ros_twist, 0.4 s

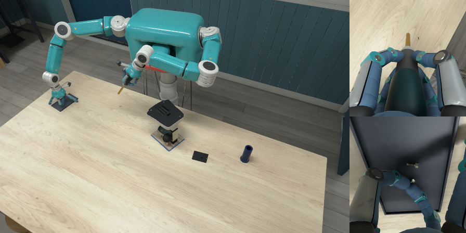R 365 -622 1, 0 0 -100, 92 39 0, 0, tips 0 -6 110, 89 0 114, 0 6 110, -89 0 114. L 375 -93 318, 0 -57 -82, -35 -77 53, 23, tips 0 17 123, 16 0 123, 0 -19 122, -18 0 122. Base. Camera 1212 430 1079, -64 -21 -74, -29 96 -1

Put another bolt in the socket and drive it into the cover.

right_twist: {linear: {x: 0.001, y: 0.021, z: 0.061}, angular: {x: 0.03, y: 0.00, z: -0.01}}
right_gripper: {position: 0.000}
right_thumb: {thumb_x: 0.000, thumb_y: 0.007, thumb_z: -0.004}
right_index: {index_x: -0.012, index_y: 0.000, index_z: 0.008}
right_middle: {middle_x: 0.000, middle_y: -0.010, middle_z: -0.007}
right_ring: {ring_x: 0.003, ring_y: 0.000, ring_z: 0.002}
left_twist: {linear: {x: 0.000, y: 0.000, z: 0.000}, angular: {x: 0.00, y: 0.00, z: 0.00}}
left_gripper: {position: 0.008}
left_thumb: {thumb_x: 0.000, thumb_y: 0.000, thumb_z: 0.000}
left_index: {index_x: 0.000, index_y: 0.000, index_z: 0.000}
left_middle: {middle_x: 0.000, middle_y: 0.000, middle_z: 0.000}
left_ring: {ring_x: 0.000, ring_y: 0.000, ring_z: 0.000}
cmd_vel: {linear: {x: 0.000, y: 0.000}, angular: {z: 0.000}}
